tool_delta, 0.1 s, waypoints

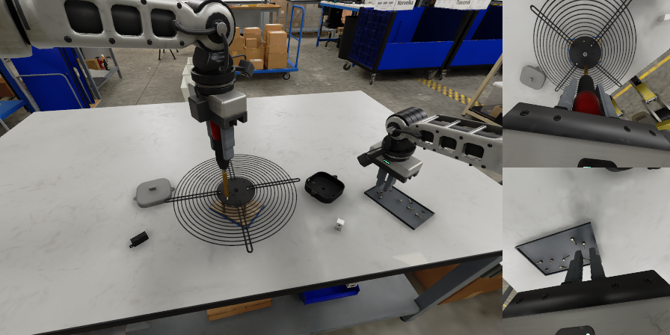R 381 439 447, 19 98 8, -44 1 90, 14. L -59 252 362, 1 100 0, 64 -1 -77, 35. Base. Head 0 40. Camera 1232, 0 64 77, 100 0 0

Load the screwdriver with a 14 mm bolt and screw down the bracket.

L500500502500500500490 B500500500 E495500
